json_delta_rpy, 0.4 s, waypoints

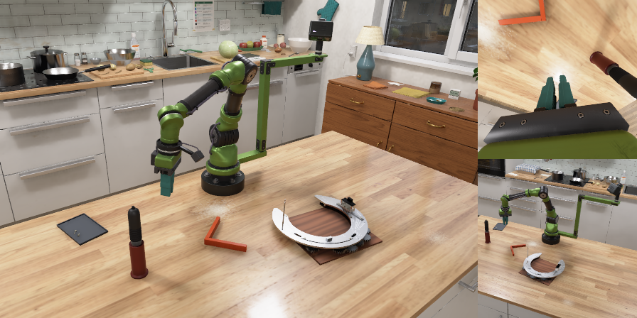R 203 -345 185, -6 -7 -100, 69 -72 1, 12. Camera 1101 -796 747, -71 56 -42, 61 79 3

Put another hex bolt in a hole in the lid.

{"arm": {"position": {"x": -105.4, "y": -111.3, "z": -11.7}, "rotation": {"roll": -1.7, "pitch": 1.7, "yaw": -24.2}}}
